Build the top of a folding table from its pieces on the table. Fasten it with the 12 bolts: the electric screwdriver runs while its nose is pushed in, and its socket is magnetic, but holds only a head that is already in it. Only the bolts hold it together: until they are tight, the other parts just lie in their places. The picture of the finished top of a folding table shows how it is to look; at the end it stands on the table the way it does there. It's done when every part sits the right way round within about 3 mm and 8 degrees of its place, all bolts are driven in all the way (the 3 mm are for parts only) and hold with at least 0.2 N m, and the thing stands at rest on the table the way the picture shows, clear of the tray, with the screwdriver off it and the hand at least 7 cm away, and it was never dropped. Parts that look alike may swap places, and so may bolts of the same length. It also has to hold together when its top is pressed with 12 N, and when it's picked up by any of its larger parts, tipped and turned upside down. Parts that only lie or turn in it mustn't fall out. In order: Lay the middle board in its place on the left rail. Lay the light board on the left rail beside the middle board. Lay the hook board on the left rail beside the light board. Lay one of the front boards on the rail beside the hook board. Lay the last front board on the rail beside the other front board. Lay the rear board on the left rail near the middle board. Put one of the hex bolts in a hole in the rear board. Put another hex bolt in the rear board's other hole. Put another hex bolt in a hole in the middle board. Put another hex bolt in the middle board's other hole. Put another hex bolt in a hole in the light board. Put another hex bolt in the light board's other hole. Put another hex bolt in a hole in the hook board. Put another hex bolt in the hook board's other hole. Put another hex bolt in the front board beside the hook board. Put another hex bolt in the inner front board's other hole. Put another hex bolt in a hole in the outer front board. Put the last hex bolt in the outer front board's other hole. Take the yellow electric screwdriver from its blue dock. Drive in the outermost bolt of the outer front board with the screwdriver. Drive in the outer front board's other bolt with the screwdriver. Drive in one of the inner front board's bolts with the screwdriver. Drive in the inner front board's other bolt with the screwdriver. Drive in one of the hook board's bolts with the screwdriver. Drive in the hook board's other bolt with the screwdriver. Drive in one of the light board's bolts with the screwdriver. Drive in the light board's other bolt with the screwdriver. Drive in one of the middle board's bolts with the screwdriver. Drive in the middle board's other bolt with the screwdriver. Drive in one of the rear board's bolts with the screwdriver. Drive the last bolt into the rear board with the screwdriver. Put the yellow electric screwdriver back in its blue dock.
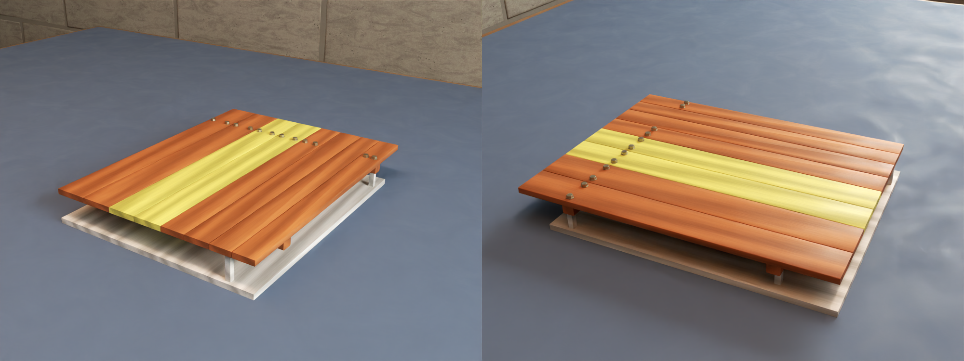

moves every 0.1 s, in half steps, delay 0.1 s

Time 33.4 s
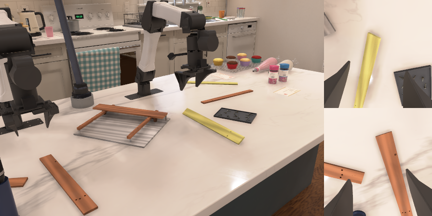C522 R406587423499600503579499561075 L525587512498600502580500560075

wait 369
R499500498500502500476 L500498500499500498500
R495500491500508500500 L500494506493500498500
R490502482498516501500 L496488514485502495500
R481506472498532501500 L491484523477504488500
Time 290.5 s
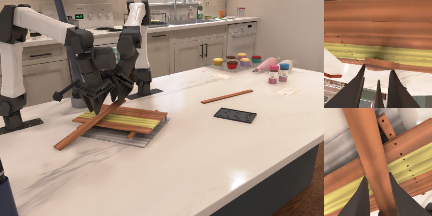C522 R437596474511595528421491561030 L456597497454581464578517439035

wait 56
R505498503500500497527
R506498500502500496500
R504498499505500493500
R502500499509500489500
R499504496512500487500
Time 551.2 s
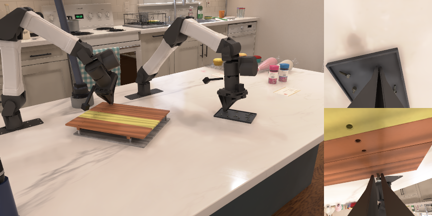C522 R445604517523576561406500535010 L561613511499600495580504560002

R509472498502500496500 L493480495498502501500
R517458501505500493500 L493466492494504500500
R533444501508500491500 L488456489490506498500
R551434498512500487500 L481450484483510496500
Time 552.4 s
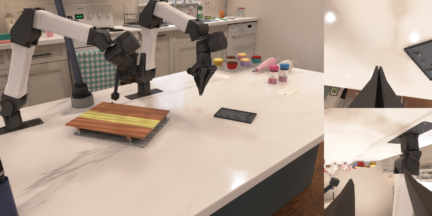C522 R480581512538550578408514536070 L532589507491583445597519512002

R571504478515498487500 L386488521454542489500
R553510497511496491500 L386496527456542488500
R535512507 L394502528457538487500
R523514502 L404508527461532489500
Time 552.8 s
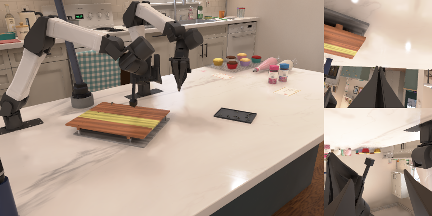C522 R492581510540540583408518536070 L513587510480566428598511483002

R513510502499502498500 L425510520471526491500
L446510514481518493500
R504506505500500500500 L468506509489510496500
hold
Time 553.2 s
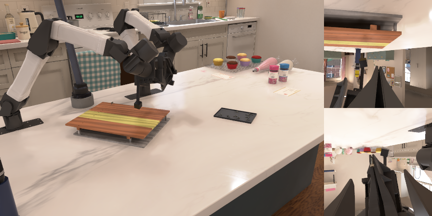C522 R495582510541540582409519536070 L497589514470551419593498464002

R500506503 L493500504
L496496501500502500500
L500490497
hold
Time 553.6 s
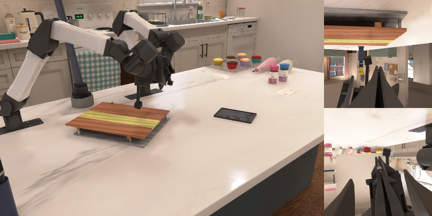C522 R495583509541540582409519536070 L496591515469551420593499463002

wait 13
R502504506
R504502507500500500500
R506504510
R508510512499498498500
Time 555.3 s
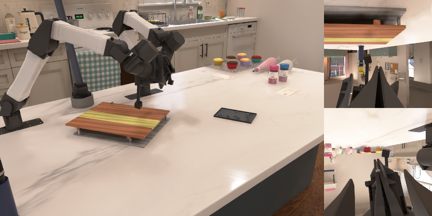C522 R495582510541539582409519536070 L496590514469550419593498463002

R509512513
R509510511
R508508509
R508506506
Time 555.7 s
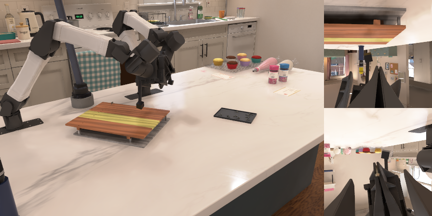C522 R496584512540540583408519535070 L496590514469550419593498463002

hold
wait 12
R503504503
R501502502500500500500
R501500502500498500460
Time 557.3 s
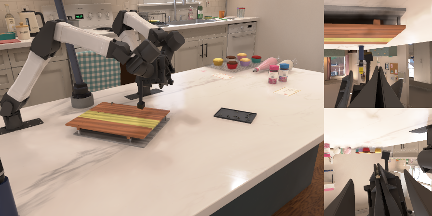C522 R497584513541539583409520535070 L496590514469550419593498463002

R501500504500498500460
R500498506502498499460
R500500506502500499465
hold
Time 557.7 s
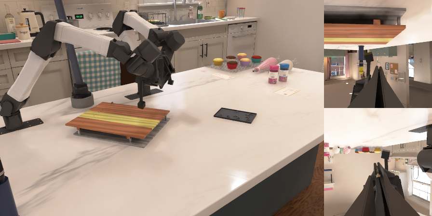C522 R497584513540539583408520535007 L496590514469550419593498463002

R500500500500500500500
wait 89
L497494500498502501514
L497494500498502501510
hold
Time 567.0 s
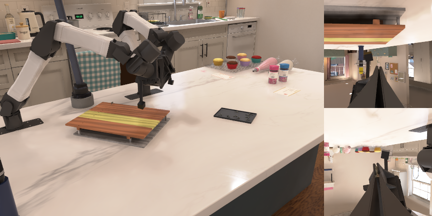C522 R497584513540539583409520535006 L496590514469550419593498463011

R499496496 L501494502499500498500
R495492488500502500500 L505490506
R484490490497504505500 L512488511504494505500
R469494492495510515500 L522490513512486511500
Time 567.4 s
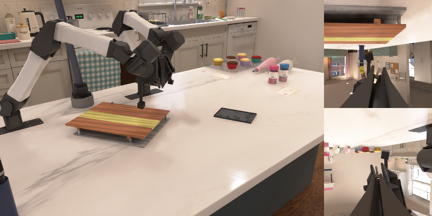C522 R497583512541539583409520536006 L497589515470550419593498463012

R451500495491520526500 L532494512523478517500
R434508494487532537500 L541496507531470524504
R421512500483540544500 L547498499536464527500
R413516501481544545500 L549502492539458527500
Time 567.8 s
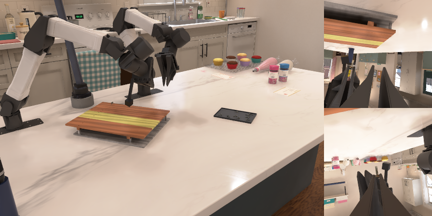C522 R488585511543550575412507546006 L502588517474558423597512477012

R403520494480548544500 L552504487540454529497
R396524487478552542500 L554506486539450527500
R389524482476554539500 L554510483539448524500
R387520482473556536500 L554512483540446521500
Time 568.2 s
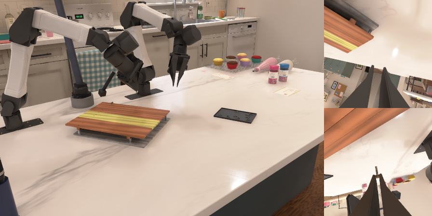C522 R471588510546572552431492572006 L512588515484573434594533513013

R388518477474556531500 L555514481537444518500
R393518474476554524500 L558516479537444516500
R410520472479546515500 L558518479536442514500
R432520476482536510500 L561520479533440511500
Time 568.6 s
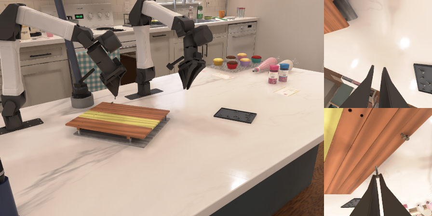C522 R450593505543588521465495593006 L522591512495587451576536555013

R457520484488522505500 L562524481532440507500
R474516491493510504500 L564528479532440504500
R486510496497504503500 L564532479531438502500
L562536481530438498500
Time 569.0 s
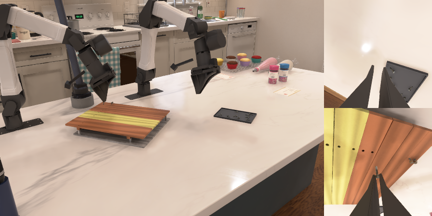C522 R440596502542591505481503598006 L535595508505596472544523587013

L562544481529436494500
L564548482528436489500
L559550486525440486500
L553544488521448485500
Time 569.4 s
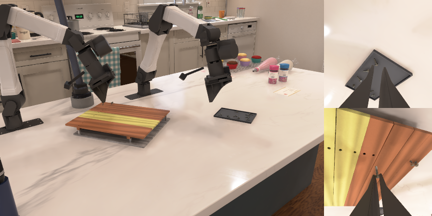C522 R440597502541591505482503598006 L547602504516599497502503600013

L540534492515462487500
L530524492509474489500
L516516497506486495500
hold
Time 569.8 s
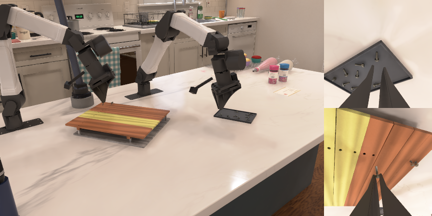C522 R440597502541591505482503598006 L556609503523597513474493596013

L503504497502498499500
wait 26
L502506499
R499500498500502497500 L503510503500500500500
R500502497503502495500 L504516502498500501500
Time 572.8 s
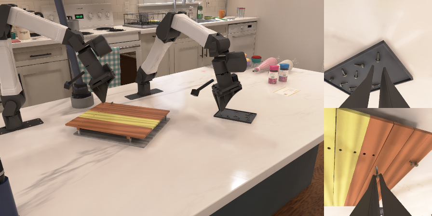C522 R440597502541591505482503598006 L557610503523596515471493595013

R499506498503500495500 L503524500
R497510497502500493500 L504524502498502501500
R496514498502500493500 L503524503
R496516498502500493500 L501524504
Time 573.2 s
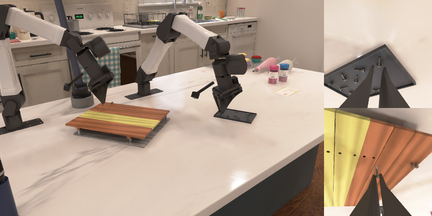C522 R440598501544590506482502598006 L557612503523596513472494596013

R497514497502500493500 L501518502501500502500
R497512497
R499512498500500500500
R499510498
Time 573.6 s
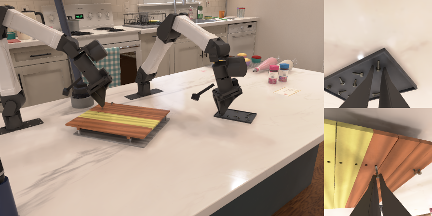C522 R439602501547588507483501598006 L557614503523596513472494596013

R503508497501500502500
R504506499
R503504500
R500502503498500501500 L498514501
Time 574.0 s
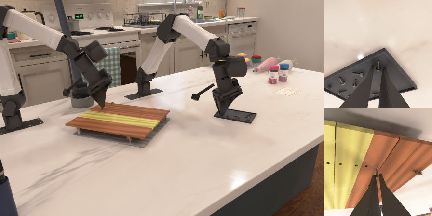C522 R439602501547588507483501598006 L557614503523596513472494596013

R497498503499500498500
R496498501
R493498498
R495500494501500502500
